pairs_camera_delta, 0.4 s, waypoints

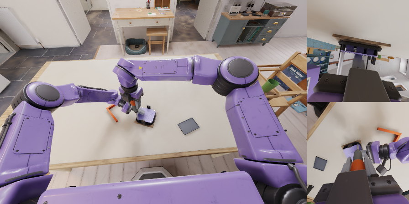R -97 12 568, 0 59 81, -91 -34 25, 37. L -68 66 701, 85 47 23, 28 -77 57, 0. Base. Camera 653, 0 -59 -80

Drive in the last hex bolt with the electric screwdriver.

R: position x=+0 y=+3 z=+6 rotation rx=-0.3 ry=-0.1 rz=+0.0 grip=-37 | L: position x=-1 y=+2 z=+4 rotation rx=-0.1 ry=-0.3 rz=+0.2 | base forward=+0 left=+0 turn_left=+0.0
